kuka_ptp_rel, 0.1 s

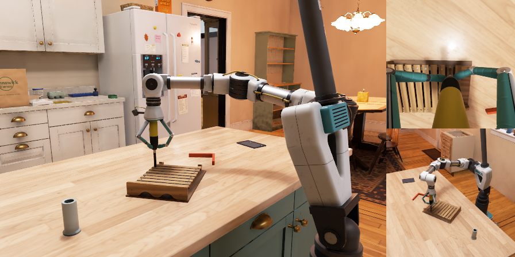R joints 117 6 -101 49 -76 91 -49, 726 50 97, 3 -1 -100, 1 -100 1, 20, tips 0 -17 166, 16 4 166, -11 10 165. Torso joints 169. Base. Camera -217 821 446, 67 -72 -20, -73 -68 -1

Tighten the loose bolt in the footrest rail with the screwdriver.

GRIP(5.4)
